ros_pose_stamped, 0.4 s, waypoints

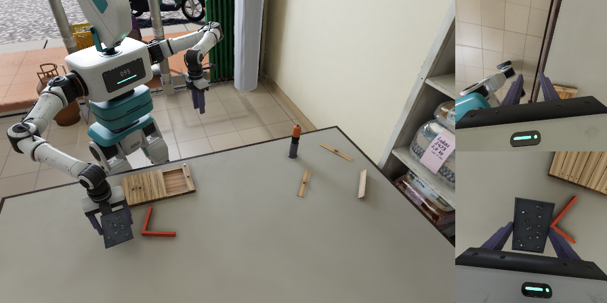R 549 -411 864, 0 0 -100, 42 91 0, 96. L 387 198 992, 0 0 -100, 97 -24 0, 43. Base. Camera 1270 -605 1761, -50 56 -66, 76 65 -2
right_pose: {position: {x: 0.5489, y: -0.4112, z: 0.8643}, orientation: {x: -0.213, y: -0.977, z: -0.001, w: 0.001}}
right_gripper: {position: 0.0957}
left_pose: {position: {x: 0.3869, y: 0.1985, z: 0.9922}, orientation: {x: -0.786, y: -0.618, z: -0.003, w: 0.000}}
left_gripper: {position: 0.0432}
base: {forward: 0.0000, left: 0.0000, turn_left: 0.000}

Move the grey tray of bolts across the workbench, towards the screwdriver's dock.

right_pose: {position: {x: 0.5664, y: -0.3853, z: 0.8686}, orientation: {x: -0.188, y: -0.982, z: 0.001, w: -0.001}}
right_gripper: {position: 0.0857}
left_pose: {position: {x: 0.3772, y: 0.2166, z: 0.9928}, orientation: {x: -0.773, y: -0.634, z: -0.003, w: 0.000}}
base: {forward: 0.0000, left: 0.0000, turn_left: 0.209}
